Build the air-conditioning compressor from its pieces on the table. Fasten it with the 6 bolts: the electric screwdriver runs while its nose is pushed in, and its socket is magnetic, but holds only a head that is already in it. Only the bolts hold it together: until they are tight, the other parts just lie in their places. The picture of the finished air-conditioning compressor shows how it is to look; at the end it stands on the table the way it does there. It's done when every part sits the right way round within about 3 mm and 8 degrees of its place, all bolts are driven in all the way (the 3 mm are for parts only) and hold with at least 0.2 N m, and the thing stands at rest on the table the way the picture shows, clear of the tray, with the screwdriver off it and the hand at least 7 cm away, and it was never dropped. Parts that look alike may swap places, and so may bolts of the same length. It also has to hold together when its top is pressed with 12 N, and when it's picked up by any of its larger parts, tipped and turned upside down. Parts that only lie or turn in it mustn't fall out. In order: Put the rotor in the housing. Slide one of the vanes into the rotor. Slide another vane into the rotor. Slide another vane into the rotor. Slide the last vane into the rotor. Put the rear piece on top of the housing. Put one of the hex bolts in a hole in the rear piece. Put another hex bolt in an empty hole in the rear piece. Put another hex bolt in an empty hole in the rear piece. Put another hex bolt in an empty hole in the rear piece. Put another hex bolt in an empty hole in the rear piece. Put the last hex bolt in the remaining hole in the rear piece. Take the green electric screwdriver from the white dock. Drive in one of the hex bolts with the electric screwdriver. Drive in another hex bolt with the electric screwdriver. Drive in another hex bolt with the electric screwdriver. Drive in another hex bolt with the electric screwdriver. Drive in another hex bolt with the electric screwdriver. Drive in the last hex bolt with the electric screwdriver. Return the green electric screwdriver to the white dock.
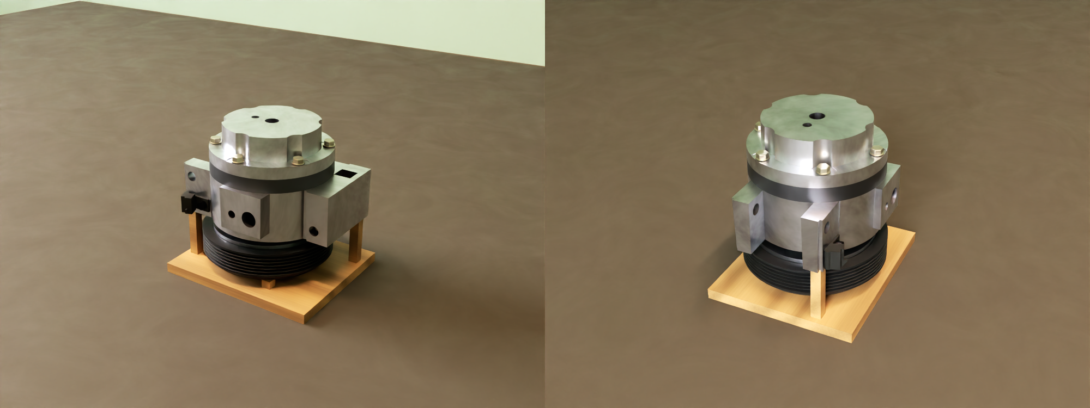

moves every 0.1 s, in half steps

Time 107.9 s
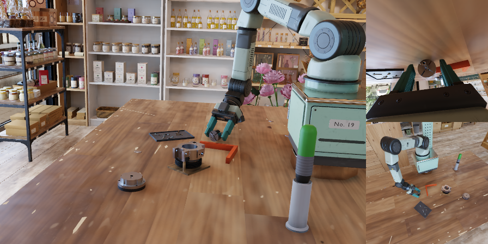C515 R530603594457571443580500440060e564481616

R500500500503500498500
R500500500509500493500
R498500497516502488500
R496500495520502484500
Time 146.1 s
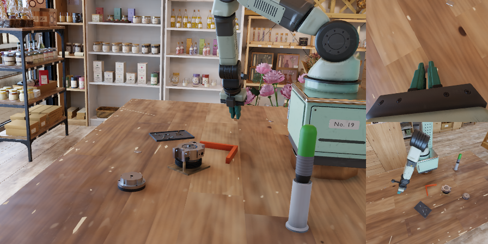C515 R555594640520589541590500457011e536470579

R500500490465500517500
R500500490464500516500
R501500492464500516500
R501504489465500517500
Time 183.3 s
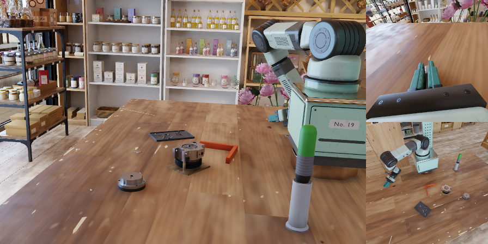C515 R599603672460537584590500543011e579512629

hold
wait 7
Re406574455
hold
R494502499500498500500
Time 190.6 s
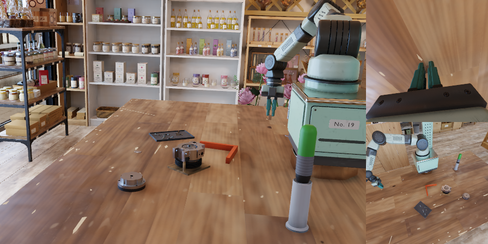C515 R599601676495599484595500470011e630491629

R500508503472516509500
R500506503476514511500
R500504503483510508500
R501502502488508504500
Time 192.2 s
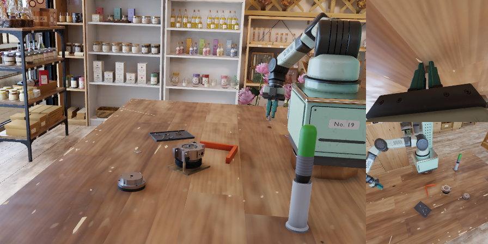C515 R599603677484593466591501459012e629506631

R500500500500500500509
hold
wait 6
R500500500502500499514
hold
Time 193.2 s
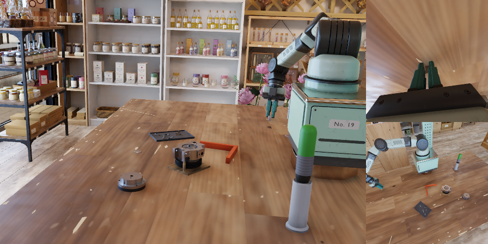C515 R599603677484593466591500459016e629505631

hold
hold
R500500500500502500500
R500500500500506500500
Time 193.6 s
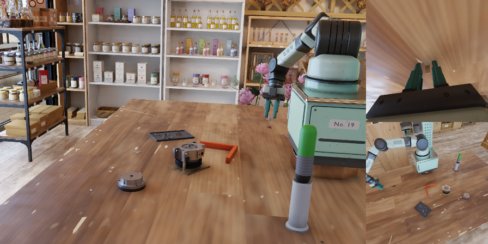C515 R599603677484593466591500458026e629505631

R500498500502514499500
R500498497503522498500
R500498497503528498500
R500498497503534498500
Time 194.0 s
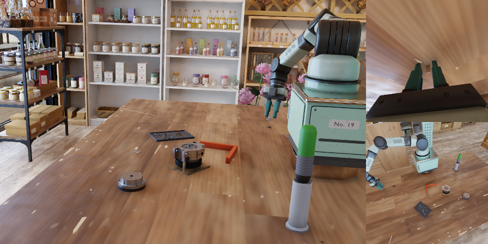C515 R599603677480594471582500442026e632502630

R500496497505536496500
R501496494505536496500
R501498494505538496500
R499498496503538495500
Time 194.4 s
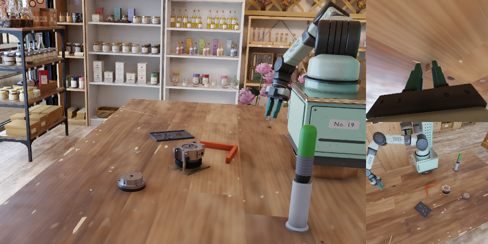C515 R599602676476595481563500422026e635495628

R498496497503538495500
R498496497503538495500
R499498496502538496500
R498498497502538496500
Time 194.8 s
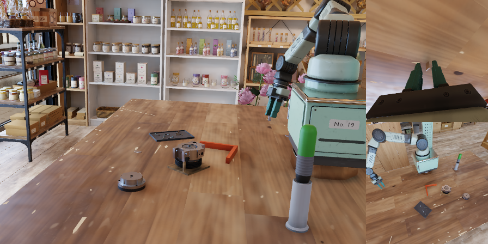C515 R599602675476596489539500408026e635489627

R496500498503538495500
R494498499502538493500
R496498498501538494500
R496498501501538494500
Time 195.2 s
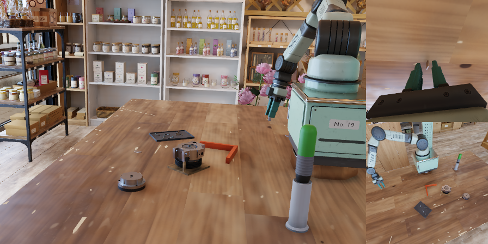C515 R598601674478598497511500401026e631483626

R497500500501538494500
R496498501501536494500
R497500502498536494500
R497500502498538494500
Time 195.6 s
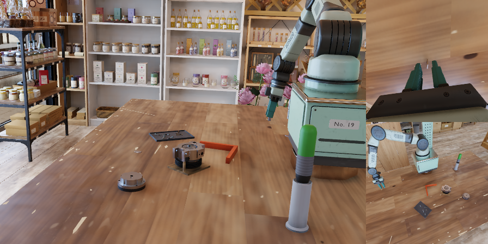C515 R597601675482598502483499401026e624479626

R497498502499538493500
R497498502499532496500
R497500502499526496500
R500500500499518496500
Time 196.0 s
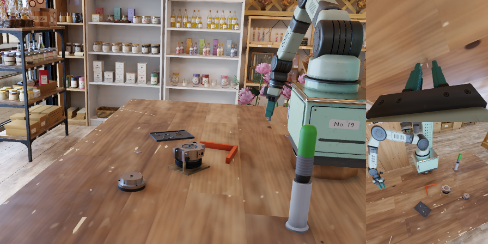C515 R597601675486599505463500407026e617477626

R499498498499512498500
hold
hold
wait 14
R500500500500500500493
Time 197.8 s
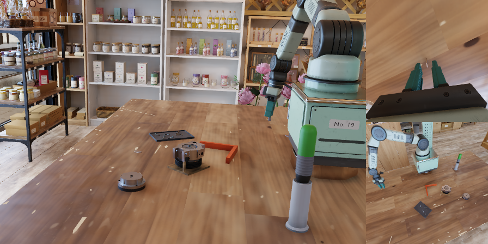C515 R596601675487599506458500409026e616476626

R500502500500498500500
R500502500500496500486
R499502498500496500500
R499502498500496500500
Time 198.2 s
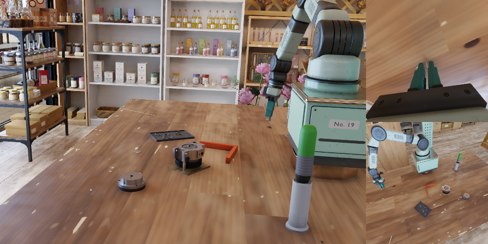C515 R596601675487599505460500408012e616476627

hold
hold
R500500500500500500488
hold
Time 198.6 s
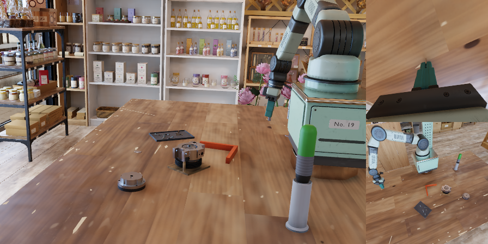C515 R596601675487599505461500408001e616477627

hold
hold
hold
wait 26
R500494500
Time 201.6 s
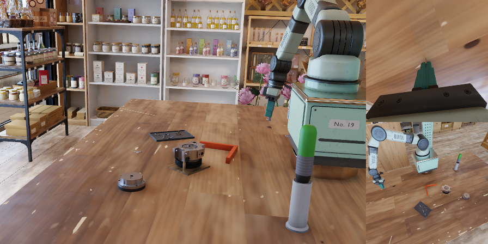C515 R596601675487599505461500408001e616477627

R498480497
R489466483500496500500
R473462463501492502500
R457462442501488502500
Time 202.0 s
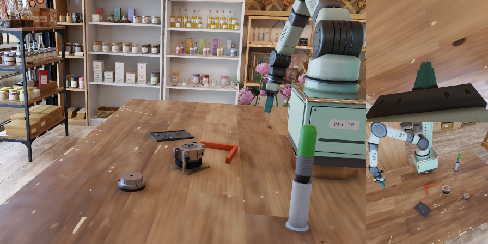C515 R592595669486599505465500406001e615470624

R447458427501484502500
R444454419500482503500
R444452416500482503500
R444452419500482503500
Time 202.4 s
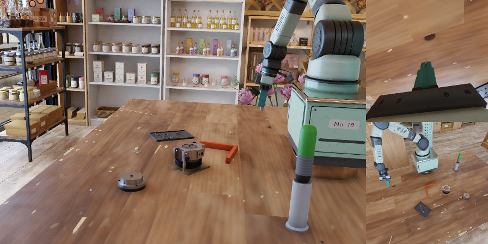C515 R581585652484599504477500403001e610457616

R440450420500482503500
R438450419498482501500
R437452417498482501500
R436456413500480503500
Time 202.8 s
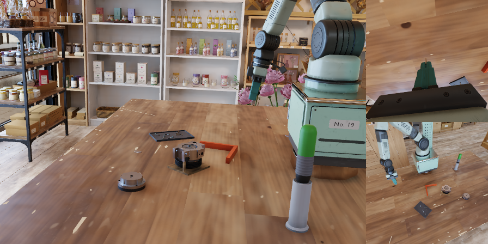C515 R568574635483598502490500400001e604446606

R435462411500480503500
R437468410498480501500
R440476410498478501500
R441484406500476503500
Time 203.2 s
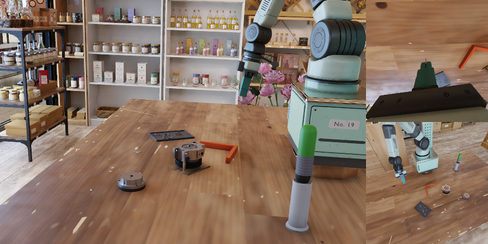C515 R555568616481598499506500400001e596438596

R444488409500476503500
R443490405498476501500
R442492403498476501500
R441494399498476501500
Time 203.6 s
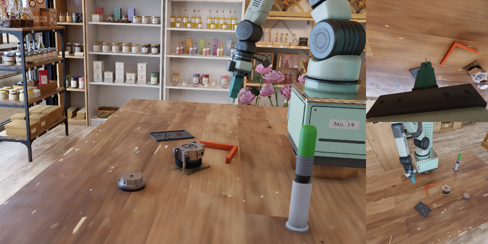C515 R544566598481598496521500402001e587435588

R444496399500476503500
R444498399501476502500
R442504403501476502500
R439508400502476503500
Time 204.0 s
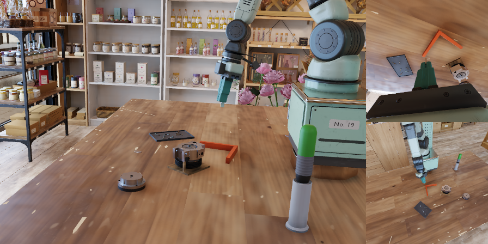C515 R530566574481598493540501408001e575433577

R446514402502476503500
R447516404504476505500
R446516405507476505500
R442518403507478505500
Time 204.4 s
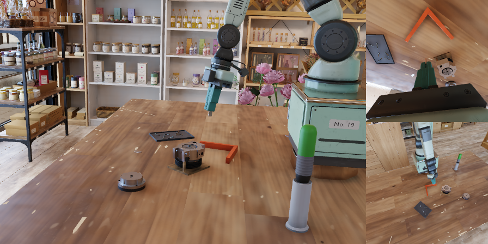C515 R519570553479598493556506417001e561435563

R441524402507478505500
R442530403506478508500
R445534408506478508500
R452534413506478508500
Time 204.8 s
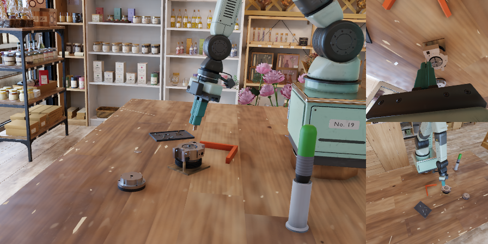C515 R508575536476597494566512426001e549441544

R458530424506482508500
R466526440505486506500
R481526469
R494524489
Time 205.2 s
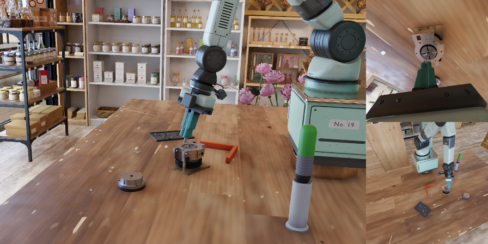C515 R501582524473596495573517434001e543448531

R499514498
R500504500
hold
R500500500500498500500
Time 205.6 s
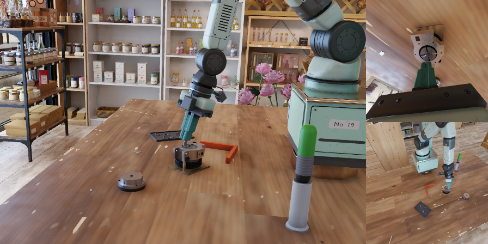C515 R501583523473596495573517434001e542449530

R500500500
hold
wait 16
R503502498
R505506493
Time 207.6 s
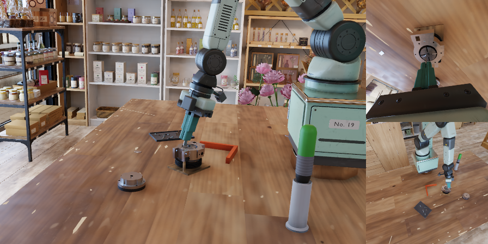C515 R501584523473596495573517434001e542449531

R505506493
R503506498
R500506500
R500506500
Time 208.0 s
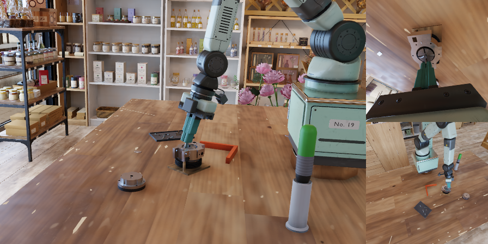C515 R502585522473596495573517434001e541450529

R500500500
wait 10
R502502499
hold
R502502499496500495500
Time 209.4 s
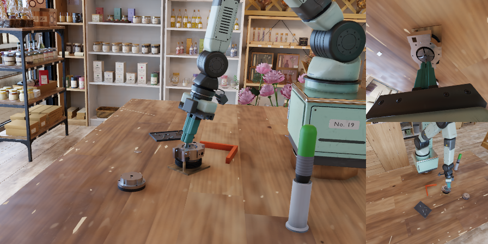C515 R502585522473596495573517434001e541450529

R501502502491500489500
R500500503487498487500
R498500504487498487500
R497502502492498486500
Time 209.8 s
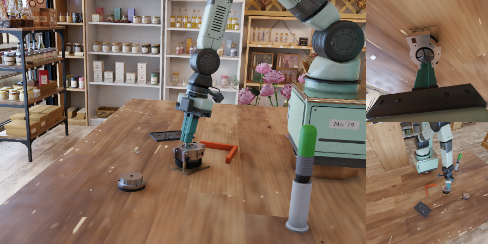C515 R502585523482597487575505434001e539451541

R498502501497498487500
R498504501503500488500
R497504500507500489500
R499504498507500492500
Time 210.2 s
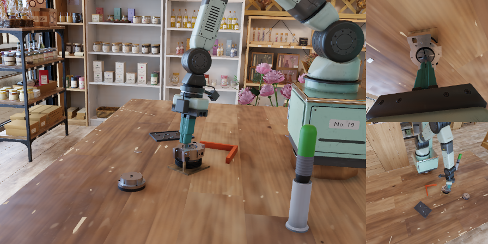C515 R501586523491599489576500435001e538453543

R500502500
hold
hold
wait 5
R500502500
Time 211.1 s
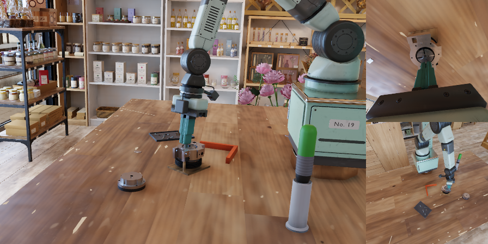C515 R502586522491599489576500434001e537453541

R501504502
R501508502
R501510502
R501510502
